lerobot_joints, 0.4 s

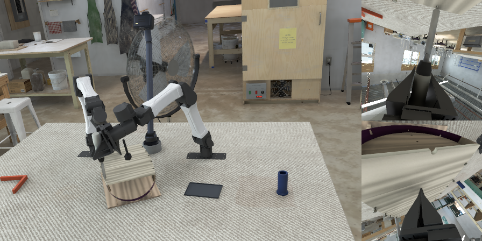R joints 35 -10 118 39 69 1, 284 -67 129, 21 59 -78, -68 66 31, 0. L joints 35 21 85 2 70 -6, 503 -77 228, 54 -79 -29, 82 57 -1, 29. Camera 1657 535 852, -91 -20 -37, -18 98 -8
{"right_j1.pos": 35.0, "right_j2.pos": -9.8, "right_j3.pos": 117.7, "right_j4.pos": 38.9, "right_j5.pos": 68.7, "right_j6.pos": 1.1, "right_grip.pos": 0, "left_j1.pos": 35.1, "left_j2.pos": 21.3, "left_j3.pos": 84.7, "left_j4.pos": 1.8, "left_j5.pos": 70.3, "left_j6.pos": -5.7, "left_grip.pos": 39}

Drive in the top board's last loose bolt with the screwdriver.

{"right_j1.pos": 35.0, "right_j2.pos": -9.8, "right_j3.pos": 117.7, "right_j4.pos": 38.9, "right_j5.pos": 68.7, "right_j6.pos": 1.1, "right_grip.pos": 0, "left_j1.pos": 35.1, "left_j2.pos": 21.3, "left_j3.pos": 84.7, "left_j4.pos": 1.8, "left_j5.pos": 70.3, "left_j6.pos": -5.7, "left_grip.pos": 26}
